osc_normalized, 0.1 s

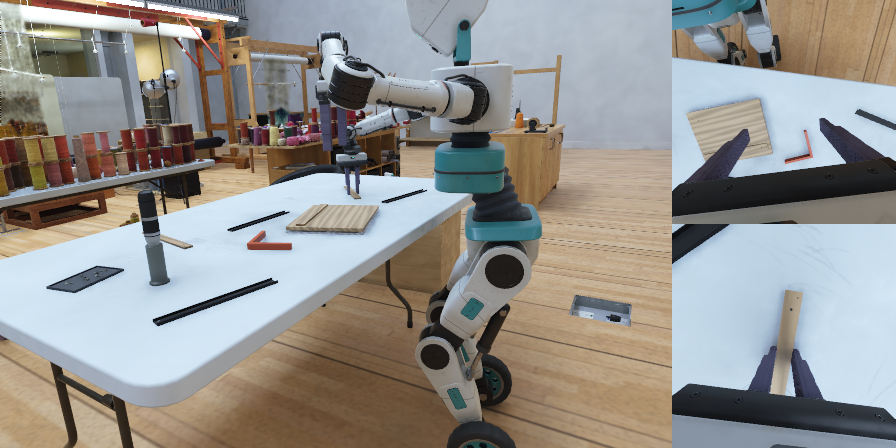R 544 -486 13, -1 0 -100, 90 44 -1, 27. L 391 203 291, 0 0 -100, -1 100 0, 128. Base. Camera 0 1409 409, 30 -91 -26, -95 -30 -5

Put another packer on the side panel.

[0.000, 0.000, 0.027, 0.000, 0.000, 0.000, 0.81, -0.036, 0.040, -0.001, 0.000, 0.000, 0.000, -1.00, 0.000, 0.000, 0.000]
